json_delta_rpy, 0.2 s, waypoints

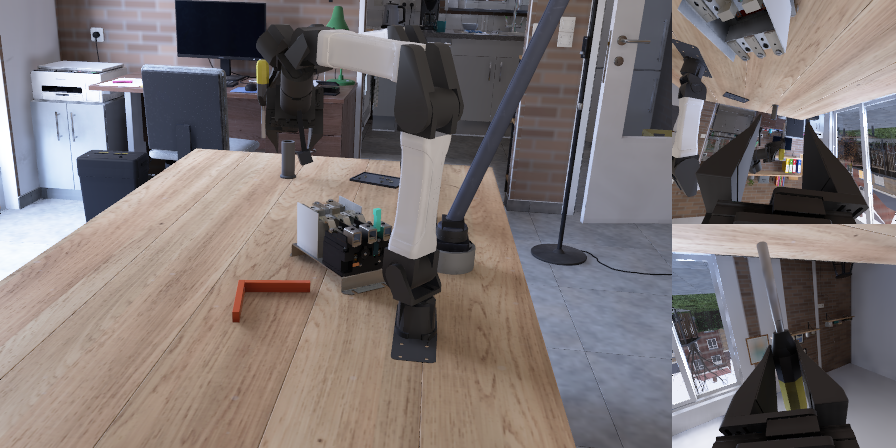R 495 -470 1009, 86 41 -29, -45 89 -7, 30. L 320 41 994, 17 -70 -70, 98 21 3, 57. Camera 65 1336 1302, 12 -94 -33, -99 -14 3

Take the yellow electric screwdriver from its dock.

{"right": {"position": {"x": 9.1, "y": 39.7, "z": -4.0}, "rotation": {"roll": -1.4, "pitch": 0.6, "yaw": 5.2}, "grip": 0.27}, "left": {"position": {"x": 26.4, "y": -3.2, "z": 17.7}, "rotation": {"roll": -4.0, "pitch": -6.4, "yaw": -2.7}, "grip": 0.75}}
